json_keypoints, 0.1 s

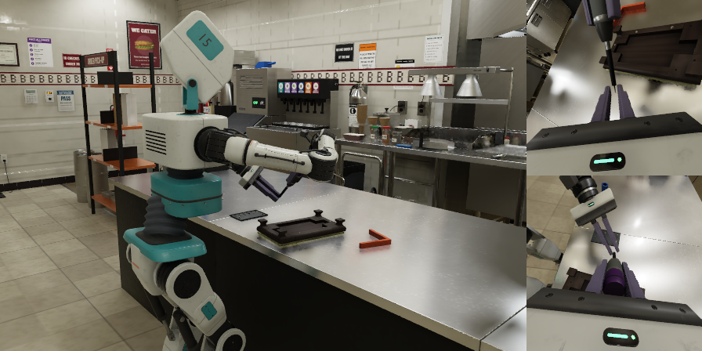R 488 -72 207, 0 70 -71, 100 2 3, 33. L 484 34 112, 57 -51 -65, -82 -40 -40, 16. Base. Camera -669 -1424 588, 58 79 -20, 80 -60 0
{"right": {"points": [487.6, -156.3, 292.2, 461.5, -72.6, 206.1, 514.6, -71.4, 207.5]}, "left": {"points": [415.9, 95.5, 190.0, 469.6, 27.3, 105.3, 498.8, 41.7, 119.6]}, "base": [0.0, 0.0, 0.000]}

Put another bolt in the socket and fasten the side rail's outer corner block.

{"right": {"points": [487.9, -157.2, 293.8, 478.4, -73.0, 208.3, 498.6, -72.6, 208.9]}, "left": {"points": [415.0, 97.3, 189.5, 468.6, 29.2, 104.7, 497.8, 43.6, 119.1]}}
